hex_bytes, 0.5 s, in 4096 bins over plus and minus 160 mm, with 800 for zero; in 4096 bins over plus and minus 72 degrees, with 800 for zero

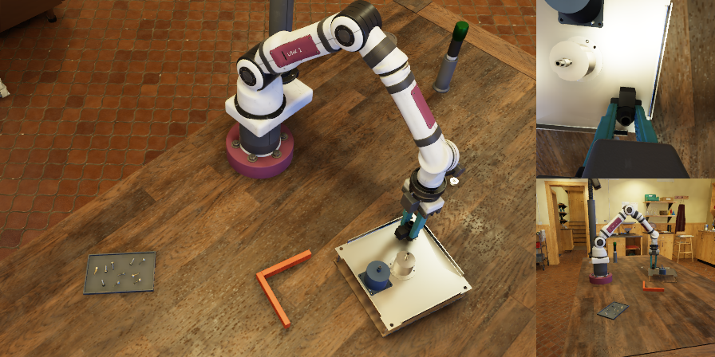R 326 1044 670, 0 100 1, -46 -1 89, 22. Camera 1880, 1 79 61, 100 -2 0

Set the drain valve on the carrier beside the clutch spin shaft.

8087F284180180280BFF6
